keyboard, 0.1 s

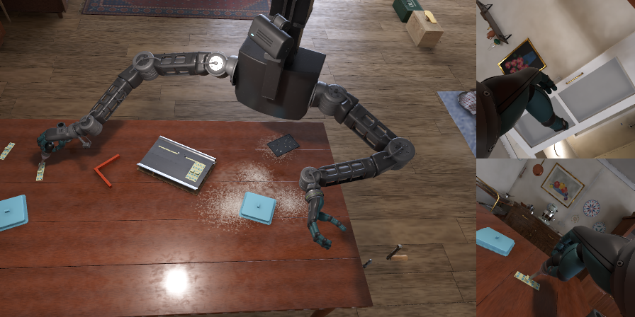R -717 1261 940, -55 83 -9, -81 -55 -20, 26, tips 16 28 123, 22 67 125, 5 71 124, -12 65 122. L 408 1067 488, 70 0 -71, 71 0 70, 75, tips 15 -2 125, 21 -92 126, 4 -92 125, -12 -92 122. Base. Camera 1419, 6 80 59, 100 -8 0

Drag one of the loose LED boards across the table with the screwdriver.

R> a1 r6 s1 x15
